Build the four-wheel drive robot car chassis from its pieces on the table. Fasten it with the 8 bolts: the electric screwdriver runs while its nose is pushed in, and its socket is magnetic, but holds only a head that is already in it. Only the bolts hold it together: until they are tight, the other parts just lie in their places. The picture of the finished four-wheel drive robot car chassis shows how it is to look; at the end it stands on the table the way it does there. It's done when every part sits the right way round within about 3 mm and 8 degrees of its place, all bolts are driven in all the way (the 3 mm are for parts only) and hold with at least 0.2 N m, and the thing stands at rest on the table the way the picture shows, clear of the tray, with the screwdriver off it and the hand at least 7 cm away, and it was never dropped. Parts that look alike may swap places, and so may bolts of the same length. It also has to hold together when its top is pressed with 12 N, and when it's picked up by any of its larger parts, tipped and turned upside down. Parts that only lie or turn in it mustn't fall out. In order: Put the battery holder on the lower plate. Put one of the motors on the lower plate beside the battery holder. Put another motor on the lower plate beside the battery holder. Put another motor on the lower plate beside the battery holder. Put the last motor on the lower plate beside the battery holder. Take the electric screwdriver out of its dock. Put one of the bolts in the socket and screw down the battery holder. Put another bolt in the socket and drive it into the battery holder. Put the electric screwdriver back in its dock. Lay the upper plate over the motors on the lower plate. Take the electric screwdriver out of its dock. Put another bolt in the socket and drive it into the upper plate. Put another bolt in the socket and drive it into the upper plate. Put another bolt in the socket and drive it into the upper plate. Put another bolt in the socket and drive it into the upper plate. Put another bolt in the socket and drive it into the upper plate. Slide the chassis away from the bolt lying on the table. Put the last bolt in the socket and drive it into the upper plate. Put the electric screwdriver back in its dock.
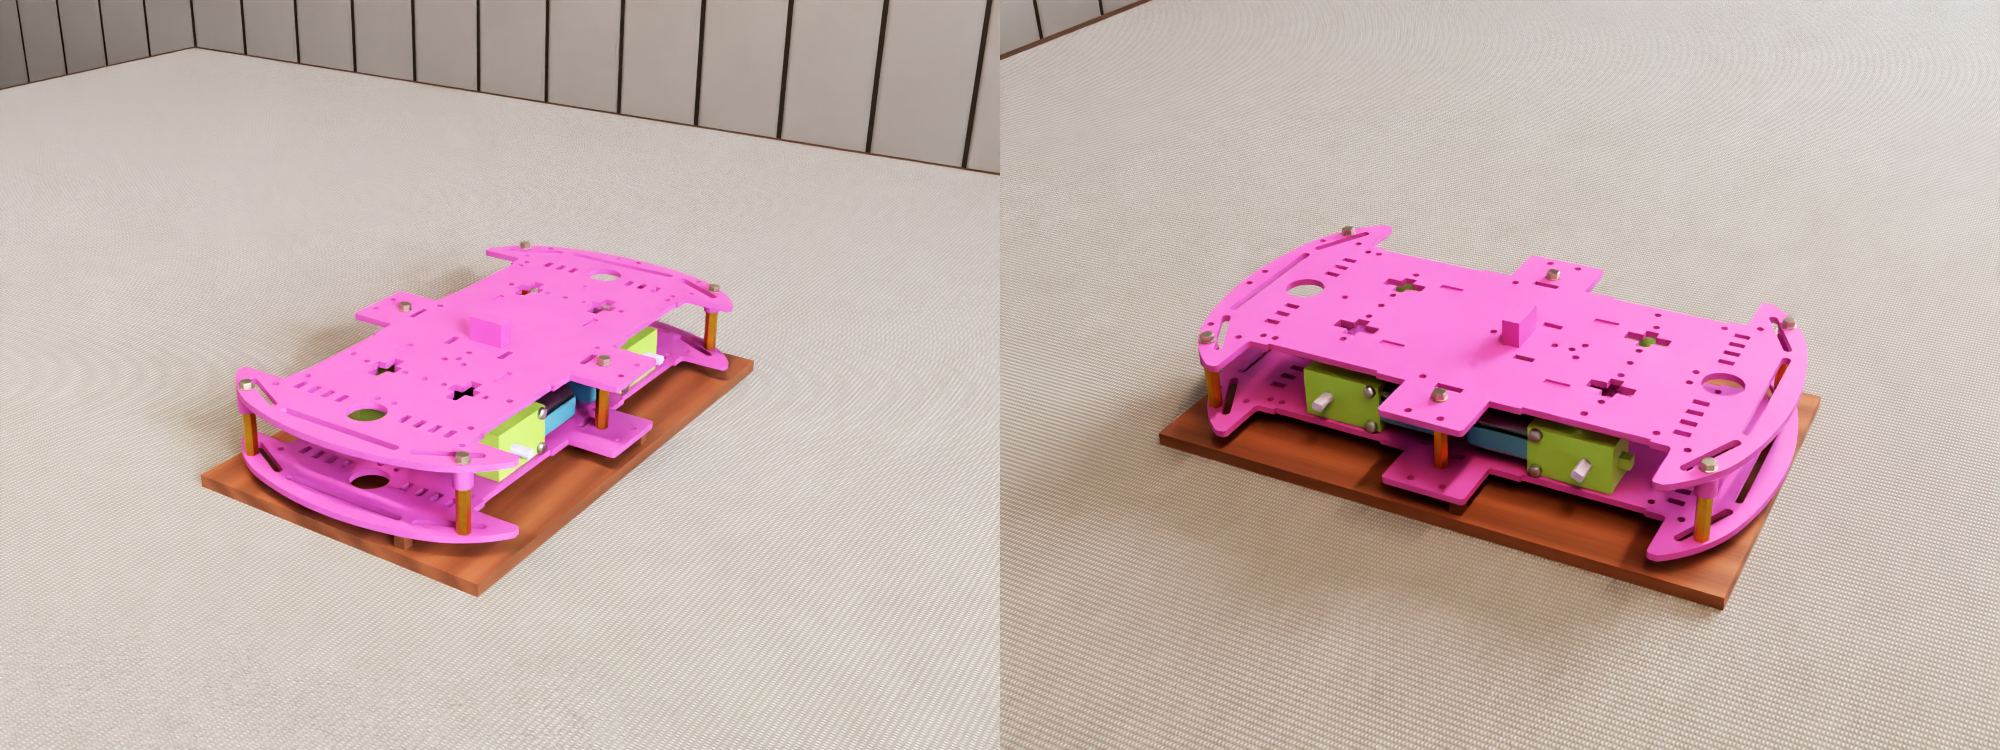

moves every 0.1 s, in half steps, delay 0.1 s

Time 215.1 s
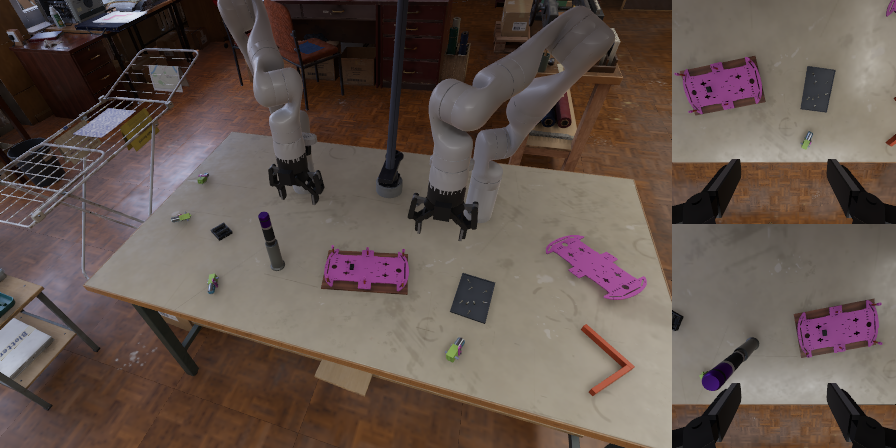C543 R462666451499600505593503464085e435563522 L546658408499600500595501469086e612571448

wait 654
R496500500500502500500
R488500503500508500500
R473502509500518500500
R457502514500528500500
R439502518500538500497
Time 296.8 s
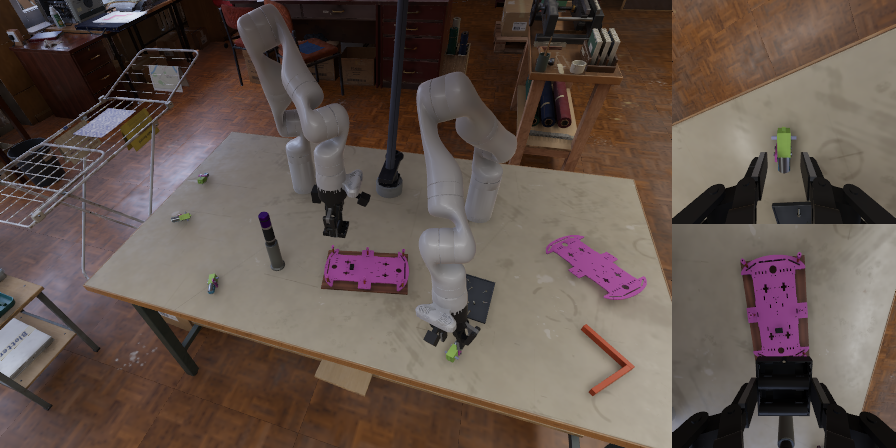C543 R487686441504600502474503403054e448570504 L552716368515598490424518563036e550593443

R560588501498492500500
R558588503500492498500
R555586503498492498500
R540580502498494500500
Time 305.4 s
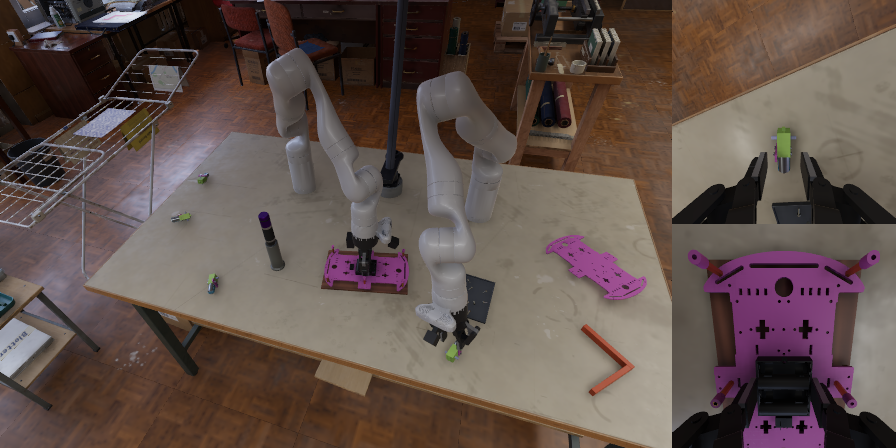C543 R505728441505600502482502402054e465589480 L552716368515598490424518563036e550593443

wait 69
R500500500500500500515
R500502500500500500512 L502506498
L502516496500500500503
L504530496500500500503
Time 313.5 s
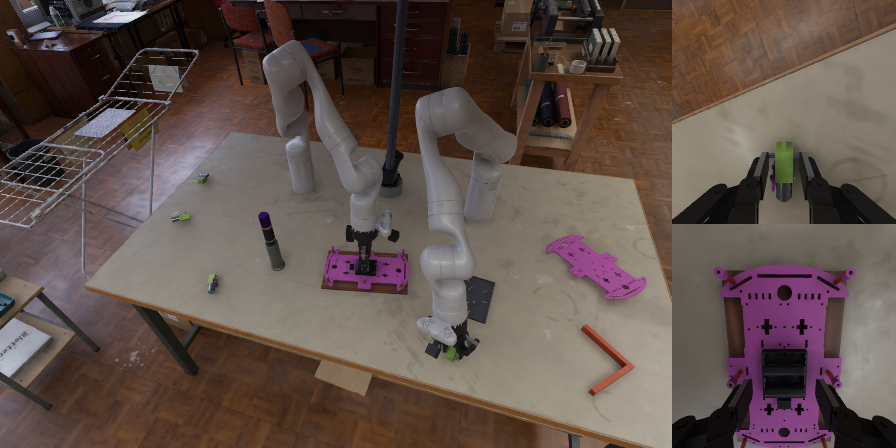C543 R505720441505600501483502402066e463585484 L553726367515598491424517563033e548599438

R500482500
hold
L500500500500500500476
hold
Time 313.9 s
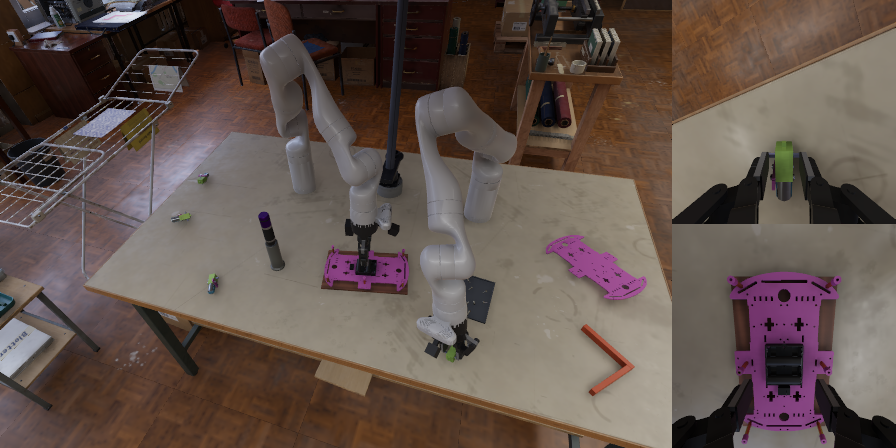C543 R505715441505600501482502402066e461583486 L553726367515598490424517563033e548599438

hold
hold
hold
hold
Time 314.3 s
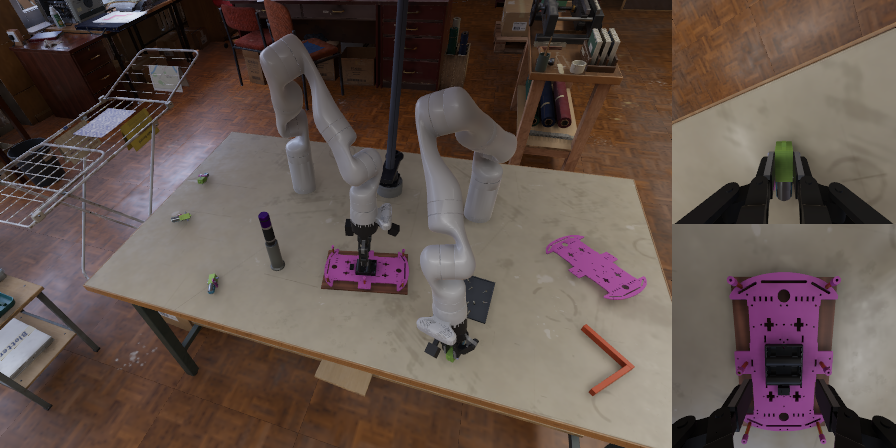C543 R505715441505600501482502402066e461583486 L553726367515598491424517563018e548599438

hold
L500494500
L500482498
L498464498
L498450498e504478520
L500454500
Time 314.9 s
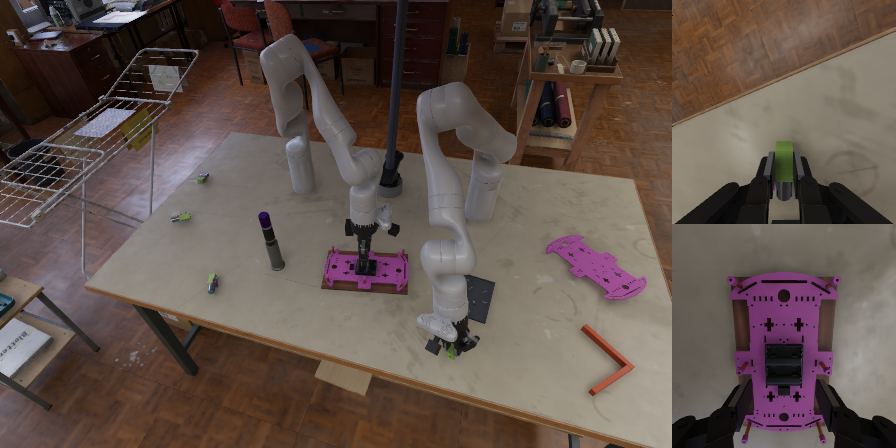C543 R505715441505600501482502402066e462583486 L552721366514598490424517563018e549597439

L500464500
L500480500
L500492500
hold
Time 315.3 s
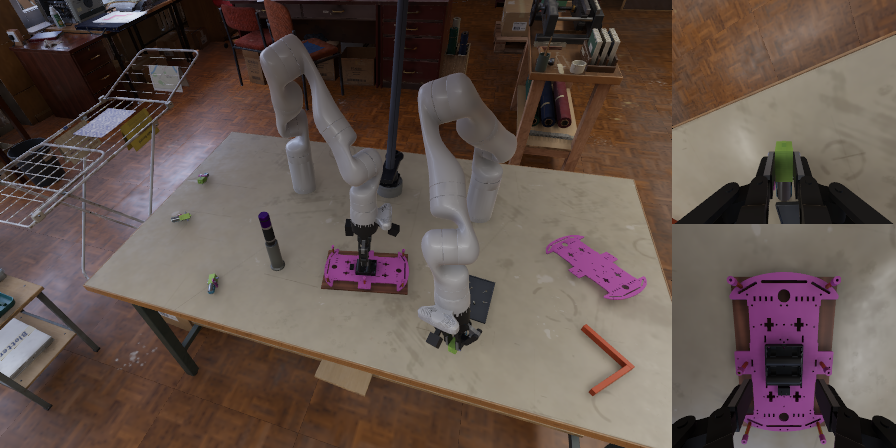C543 R505715441505600501482502402066e462583486 L552714366515598490424517563018e550594442

hold
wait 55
R498500498 L498498502500498500500
R489498495500504500500 L495494507500492500500
R475494488502508500496 L489486515500486502500
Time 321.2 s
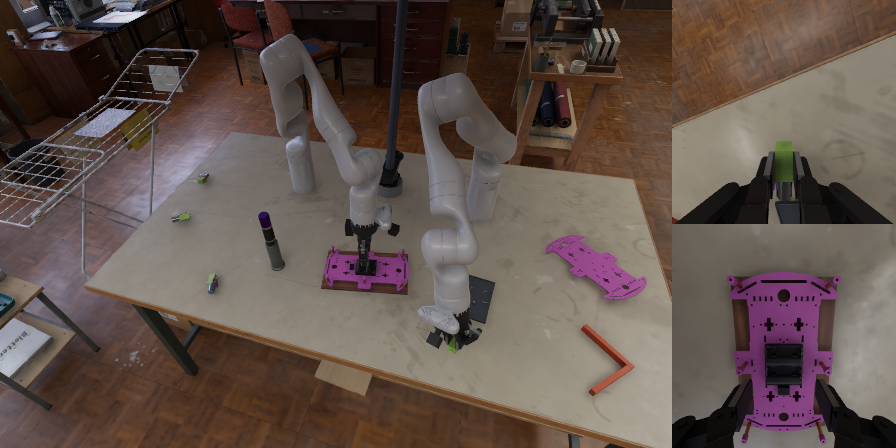C543 R504715441505600501482502402066e461583486 L552714367515598491423517562018e550594442

R456488480502514500500 L482476526500474502500
R439482471502520500492 L477470538500462502500e479488538
R421480467504526500500 L471464553500448504500e457496556
R406478462504530500496 L467460561500440504500e440506570
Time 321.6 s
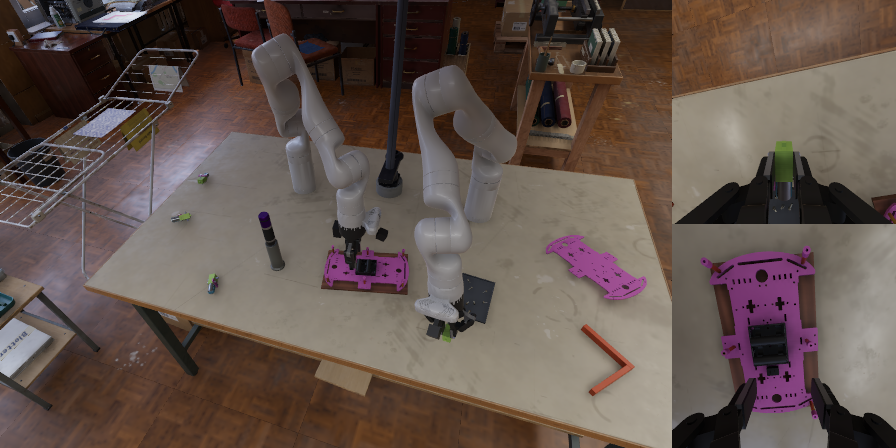C543 R494713437505600502471504404058e457582486 L549709373514599494411516543018e548592447

R396478463504532500500 L462460566498436504500e431516577
R397478467504532498496 L460470568498434504500e427528577
R397480473504532498500 L458482568498432504500e425542575
R396486477504532498496 L460492566498432504500e422554571
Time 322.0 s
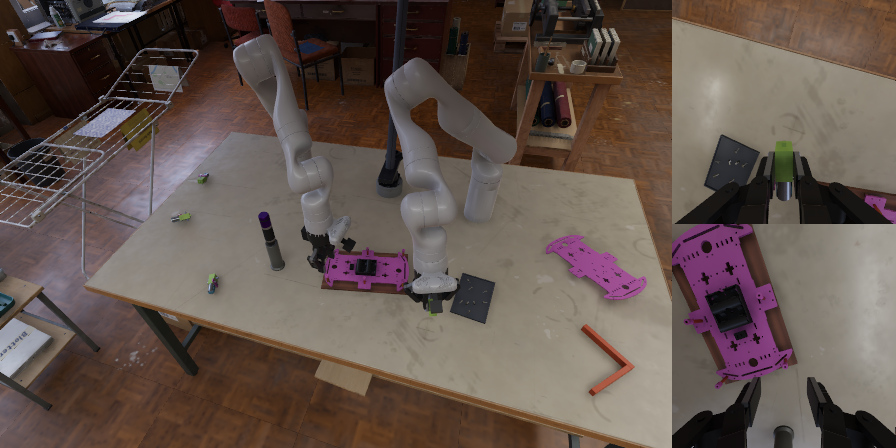C543 R473708429507600503450507414050e446582487 L542702387512599498401512497018e534594463

R394490482504534498500 L460498568498432504500e422566573
R390494486504534498496 L460502568496432504500e426576573
R393498492504532498500 L460504566496434502500e430584573
R395502496504530498496 L462506564496438502500e438592568
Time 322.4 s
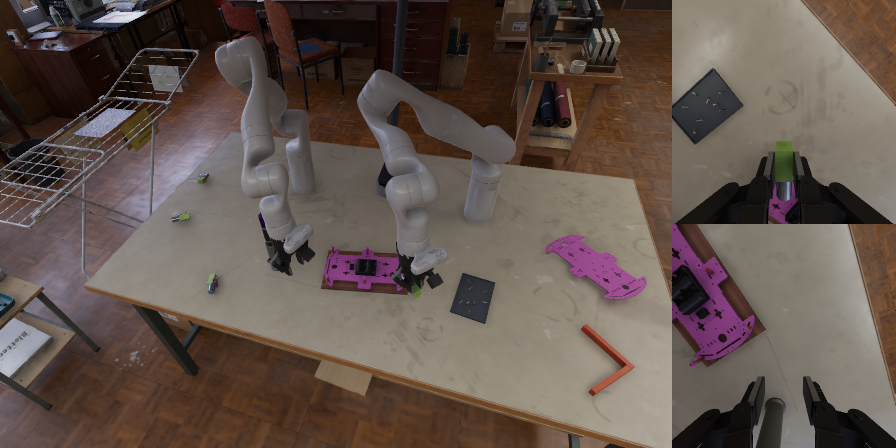C543 R450706426510599504430510429041e435582488 L535701402509600500414507449018e519607479

R408502500504526498500 L465508557498444500500e451584559
R416500504502524498500 L471512553498448500500
R424500505500522498500 L474512549498452500500e480542544
R424502507502522498500 L476510546498454500500e482546544
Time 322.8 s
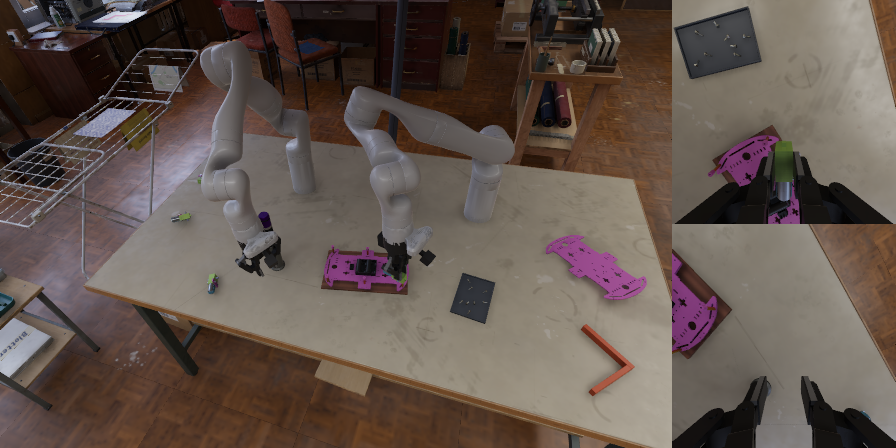C543 R431706426513599504418512444037e426583489 L528702415508600500442505419018e509622493

R424504509502522498500 L474510543496456500500
R423504511502522498503 L476512542496454500500
R411506518502526498500 L474524545498454500500e490536545
R400508525502530496500 L478536540498460498500
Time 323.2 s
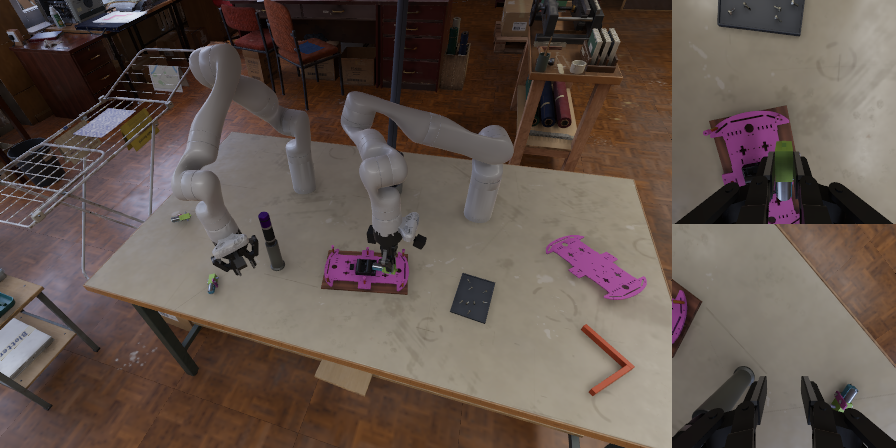C543 R415706428515599503411514458040e418584491 L523705425507600500472502404018e505630503

R394510530500532496496 L486548525500476498500
R396508530500530496500 L495548511500490500500
R399510535500530496500 L500542502e494530503
R407516539500528496500 L500528500
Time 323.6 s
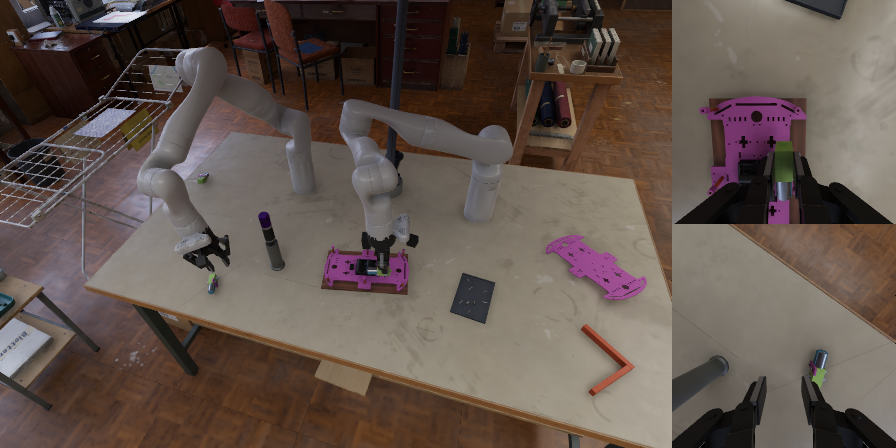C543 R393708434518598499404517479036e408586495 L520714430508600500488501401018e503638508

R433534532500522498500 L500514500
R462546520500514498500
R485542509 L500500500
R496528504
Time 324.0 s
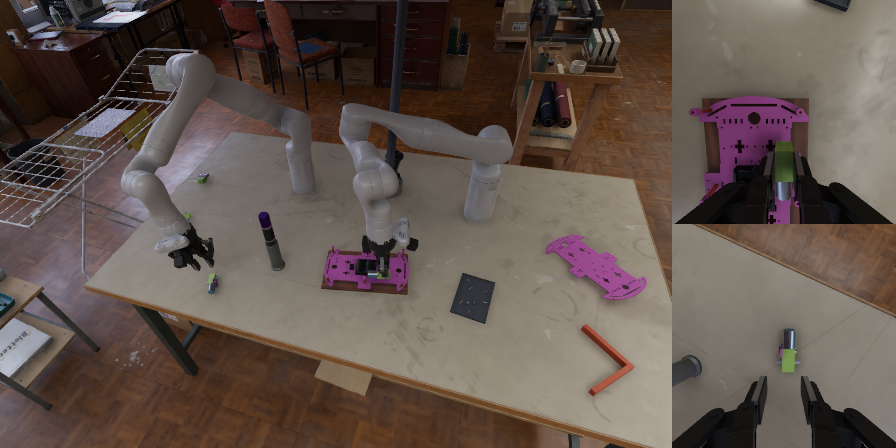C543 R381716440520598497402520493036e399590497 L520717430508600500487501401018e503641508

R504512498
R502506500
hold
hold
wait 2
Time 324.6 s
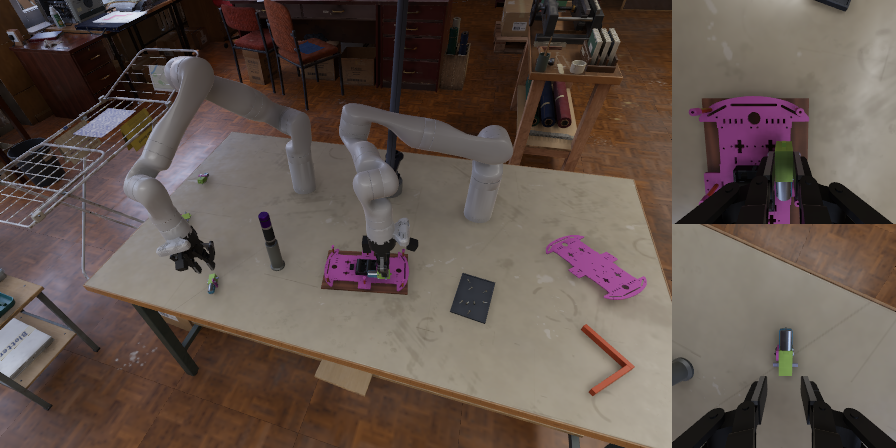C543 R381718441519598497402519493036e398591497 L520717430508600500487501401018e503641509

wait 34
L498502500
L496504500
L496508500
L496512500500500498500
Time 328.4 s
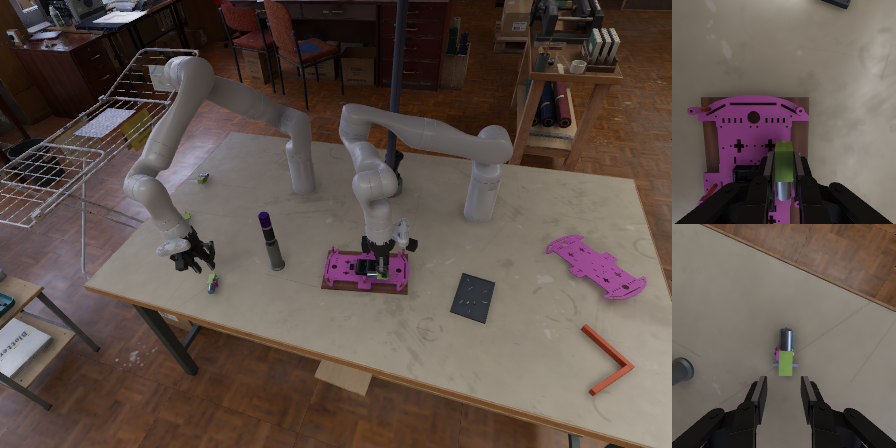C543 R381718441519598497402519493036e398591497 L520718430508600500487501401018e503642509

L498514500
L498512500500500498500
L500508500
L500506502
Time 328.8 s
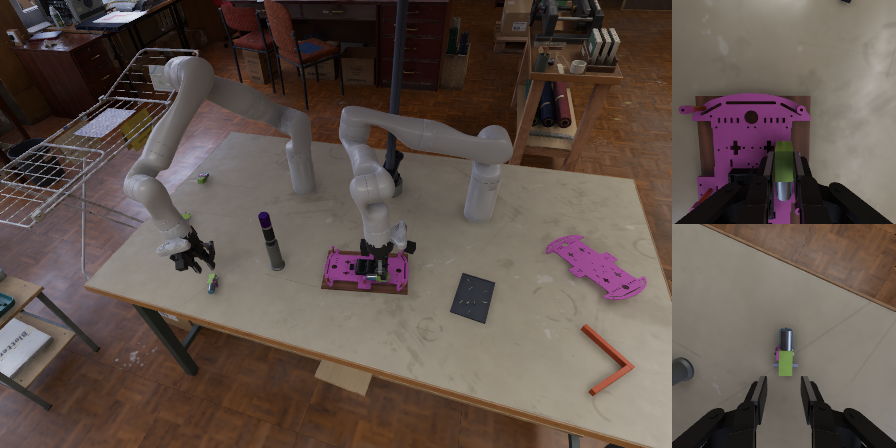C543 R381718441519598497402519493036e398591497 L519720430509600500487501401018e502644509

L500504502
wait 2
L500504504
hold
L501504506
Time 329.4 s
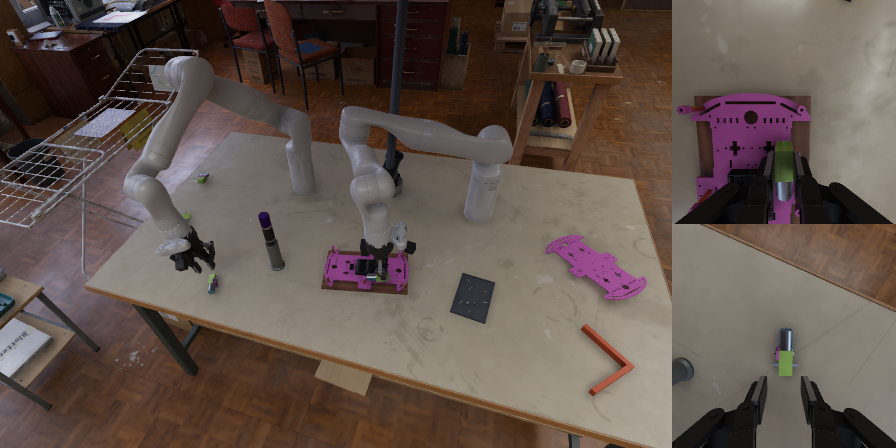C543 R381718441519598497402519493036e398591497 L519721430509600500487501401018e502644509

L501504506
L501504506
hold
L500504502502500500500
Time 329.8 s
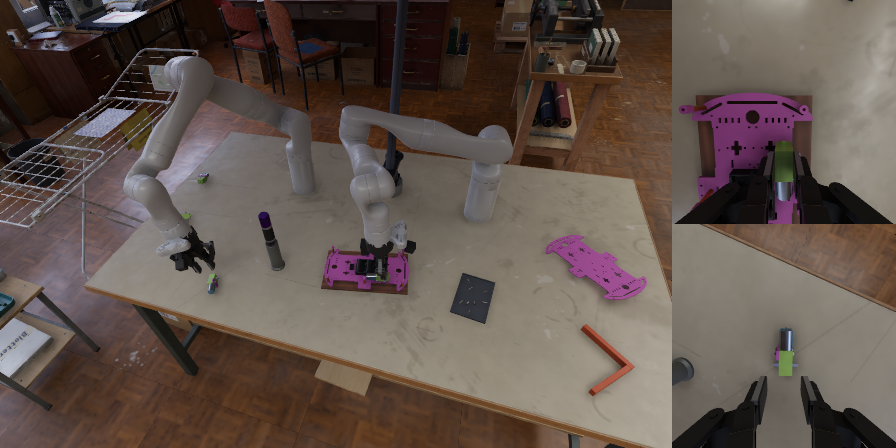C543 R381718441519598497402519493036e398591497 L519721431509600500488501401018e503644510

L498502500502500502500
hold
L498502500500500504500
hold
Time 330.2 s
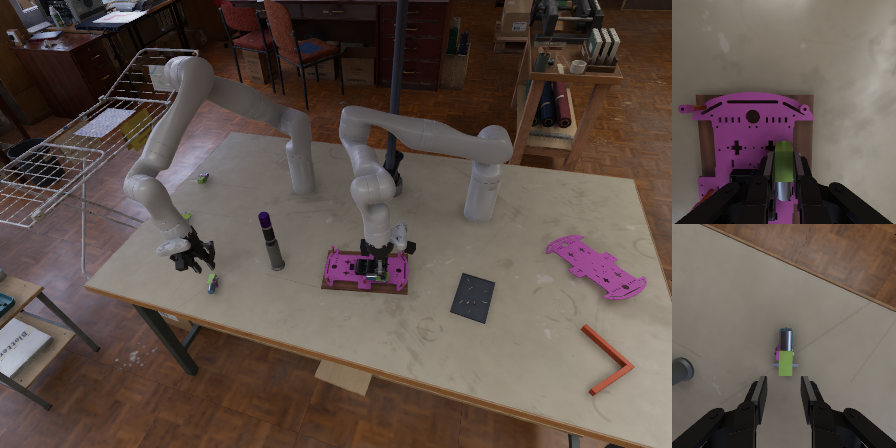C543 R381718441519598497402519493036e398591497 L519721431508600501488502401018e502644509

L498498500500500504500
L496498500500500504500
L498500500501500506500
L500502500501500506500
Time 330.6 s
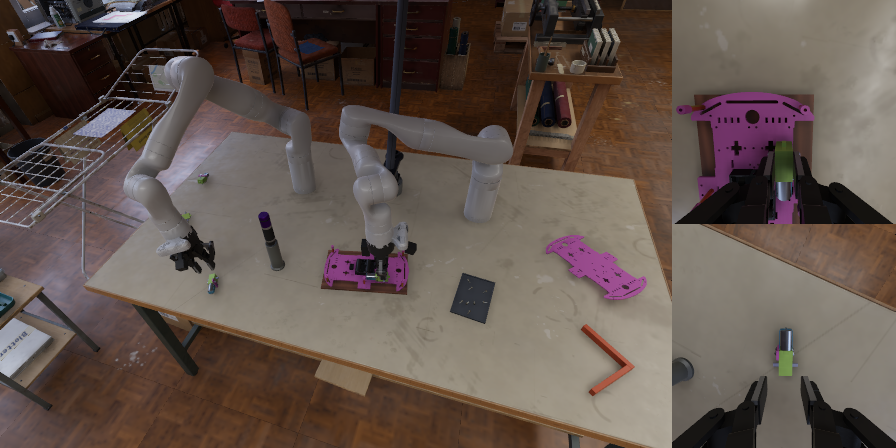C543 R381718441519598497402519493036e398591497 L519721431506600501487502401018e503643509

L504502500501500506500
L504500500500500504500
L504500500500500504500
L504502500500500504500e499502492
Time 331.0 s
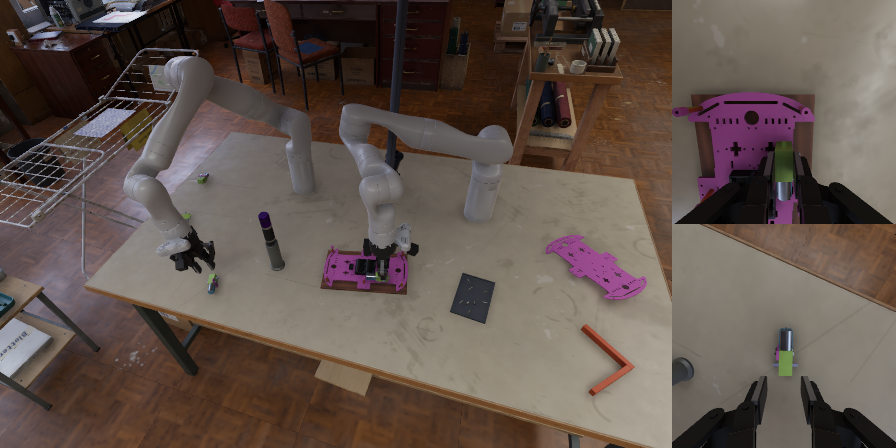C543 R381718441519598497402519493036e398591497 L519722431502600501487501401018e503641508

L504502500502500504500
L504502500
L504502500500500500500
hold
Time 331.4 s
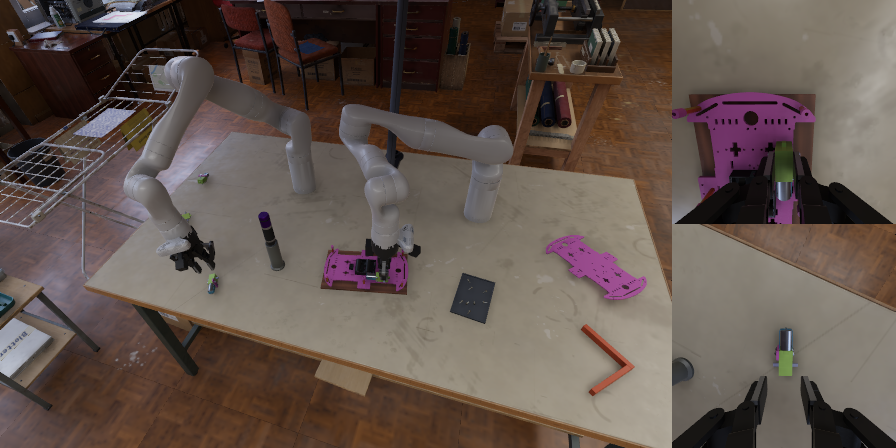C543 R381718441519598497402519493036e398591497 L520722431499600502487502401018e503641507

hold
hold
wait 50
R500500500500502500503 L502502500500500498514
R500508500500502500503 L500500500500500500510
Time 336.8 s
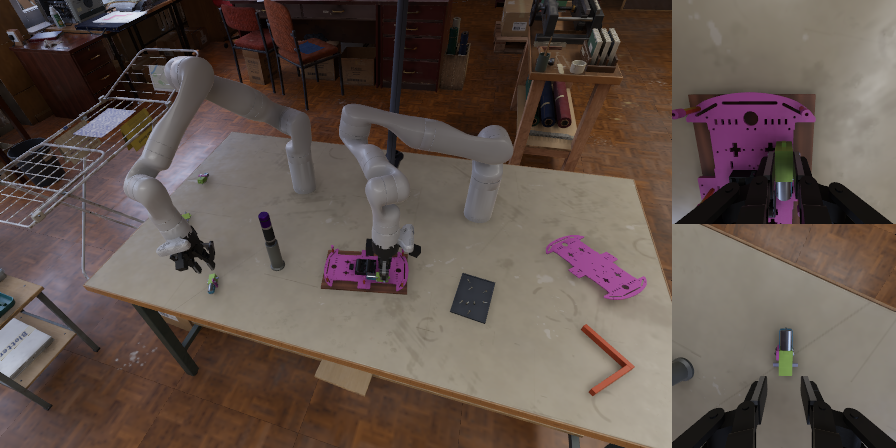C543 R381718441519598497402519493036e398591497 L520722431498600502487502401018e503641507

R502520500500500500497
R506534499
R508540497
R506536497 L498488500
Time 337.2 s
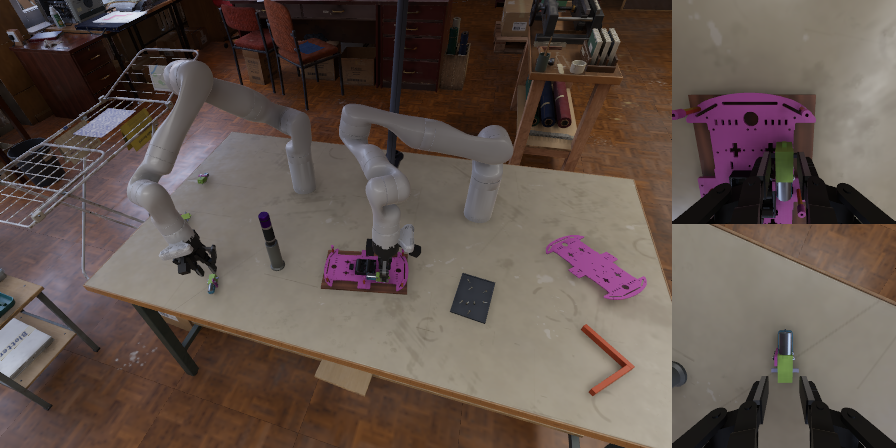C543 R381723440520598497402519493033e397593495 L520722431498600502487502401028e503641507

R504528500498502502500 L500474500
R500516500 L500454500
R500504498 L500444500e508468501
L498454500500500500504
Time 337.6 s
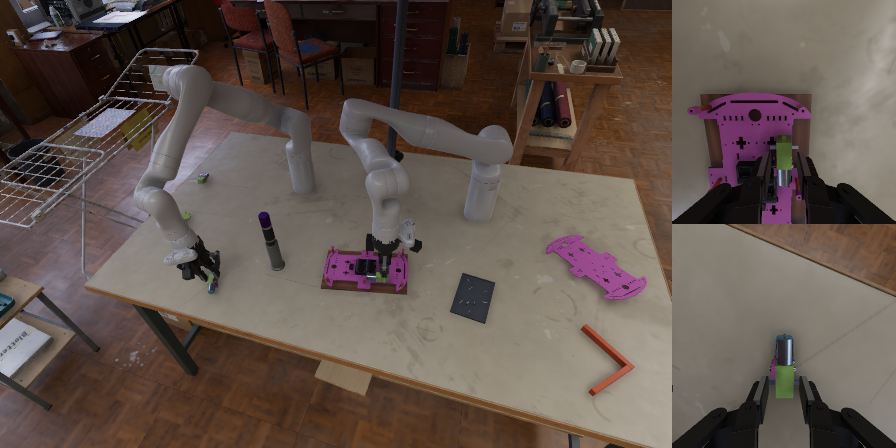C543 R382728440519598496402518494033e396595493 L520715431498600502487501401029e504637507

hold
hold
R500498500500500500475
L500500500500500500497
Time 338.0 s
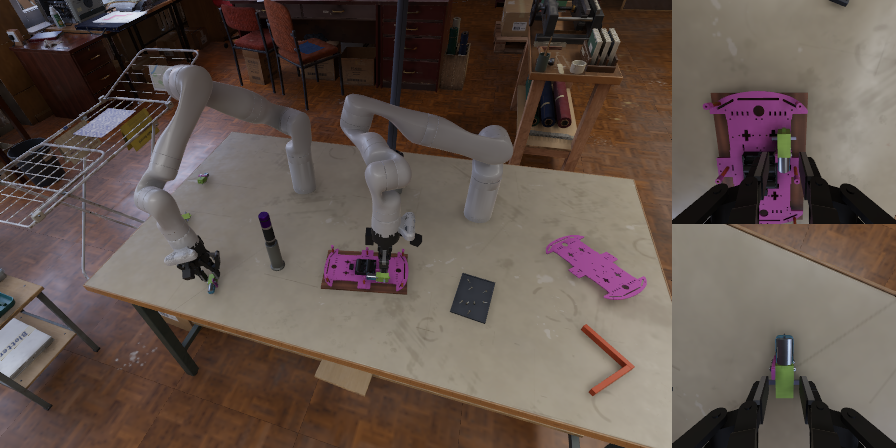C543 R382728440519598496402518494033e396595493 L520711431498600502487501401032e505634507

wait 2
R500502500
hold
R500500500
R500492500
